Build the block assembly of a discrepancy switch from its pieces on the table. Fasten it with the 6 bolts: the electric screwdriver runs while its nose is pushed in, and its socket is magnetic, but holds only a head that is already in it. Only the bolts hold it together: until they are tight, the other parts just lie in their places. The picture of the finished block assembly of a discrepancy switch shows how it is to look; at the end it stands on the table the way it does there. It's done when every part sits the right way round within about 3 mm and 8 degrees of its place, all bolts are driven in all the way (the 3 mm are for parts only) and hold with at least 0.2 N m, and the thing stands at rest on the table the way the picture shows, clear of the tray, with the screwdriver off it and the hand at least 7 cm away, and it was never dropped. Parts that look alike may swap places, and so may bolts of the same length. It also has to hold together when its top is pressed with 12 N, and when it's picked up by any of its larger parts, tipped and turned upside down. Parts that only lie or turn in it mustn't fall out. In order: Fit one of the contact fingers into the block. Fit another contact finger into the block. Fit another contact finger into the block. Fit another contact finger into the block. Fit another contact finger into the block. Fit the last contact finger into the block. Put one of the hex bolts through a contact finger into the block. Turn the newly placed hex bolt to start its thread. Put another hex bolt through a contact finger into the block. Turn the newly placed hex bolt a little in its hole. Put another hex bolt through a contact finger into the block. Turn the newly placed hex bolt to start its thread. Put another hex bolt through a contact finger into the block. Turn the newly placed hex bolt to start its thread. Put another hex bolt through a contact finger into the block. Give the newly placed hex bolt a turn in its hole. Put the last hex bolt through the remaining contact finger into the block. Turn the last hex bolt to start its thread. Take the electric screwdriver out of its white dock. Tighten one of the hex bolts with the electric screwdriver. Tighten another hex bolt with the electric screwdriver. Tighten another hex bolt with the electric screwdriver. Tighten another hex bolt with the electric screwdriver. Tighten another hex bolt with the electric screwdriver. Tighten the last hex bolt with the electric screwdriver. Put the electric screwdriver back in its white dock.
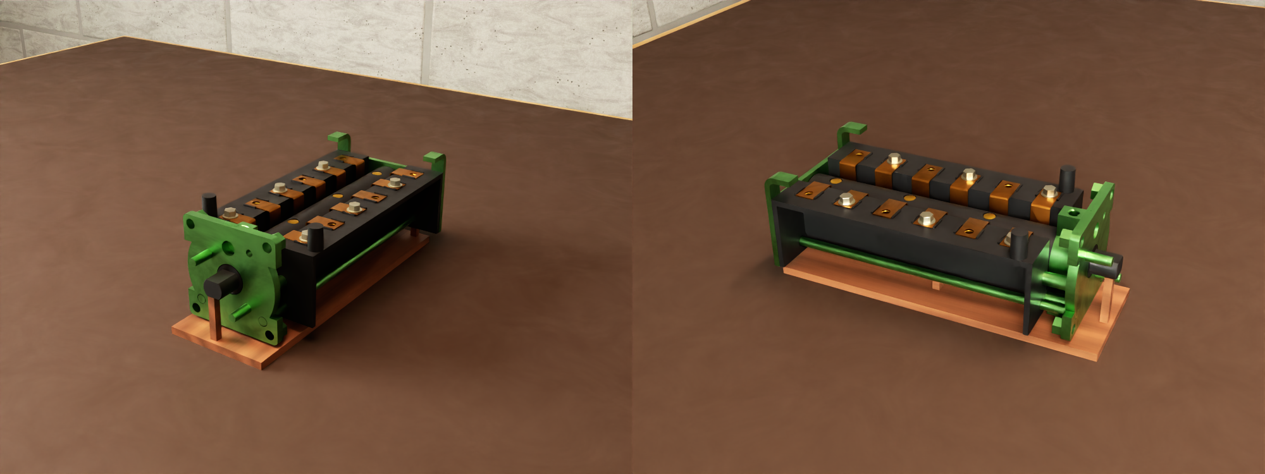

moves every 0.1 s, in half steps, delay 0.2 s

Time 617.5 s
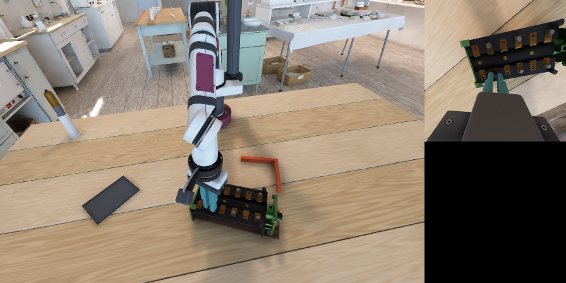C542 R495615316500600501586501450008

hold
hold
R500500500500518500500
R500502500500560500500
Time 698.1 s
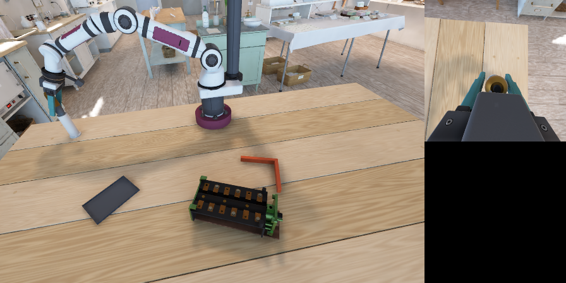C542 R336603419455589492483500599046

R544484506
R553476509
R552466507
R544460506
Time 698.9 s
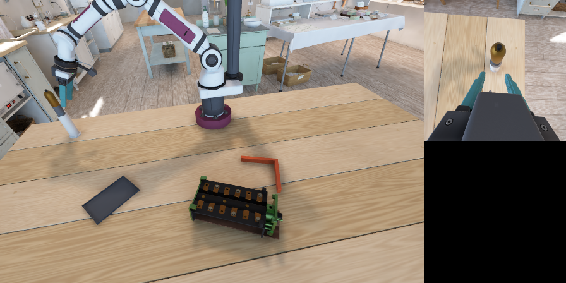C542 R352592421454588492484500599046

hold
hold
hold
hold
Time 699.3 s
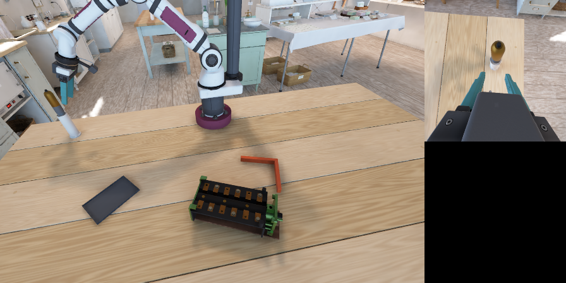C542 R353591421455589492483500599046

hold
hold
hold
hold
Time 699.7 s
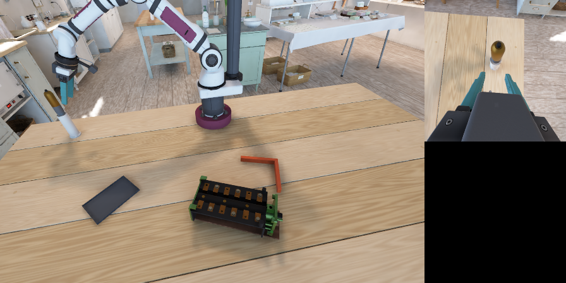C542 R353591421455589493483500599046

hold
hold
hold
hold
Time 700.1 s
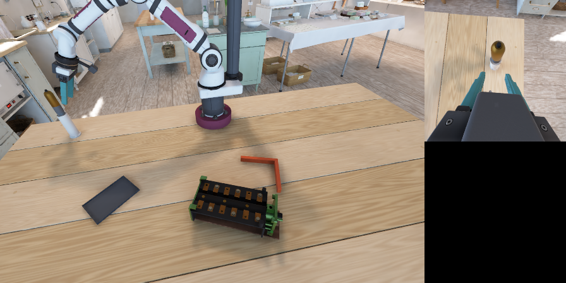C542 R353591421455589492483500599046

done
